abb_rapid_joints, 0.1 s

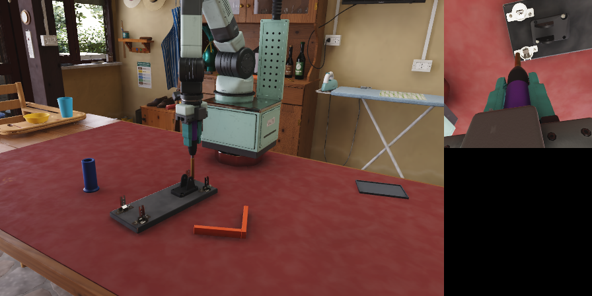R joints 10 29 16 139 -30 16 -48, 312 -10 916, -1 0 -100, 99 -17 -1, 30. Camera 1125 572 1240, -82 -47 -33, -51 86 2
MoveAbsJ [10.4,28.8,16.1,138.9,-30.2,15.7,-47.5], vmax, fine, tool0;
g_MoveTo 29.8;

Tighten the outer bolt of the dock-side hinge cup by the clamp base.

MoveAbsJ [10.9,28.7,16.3,139.1,-30.1,15.2,-47.8], vmax, fine, tool0;
g_MoveTo 0.4;
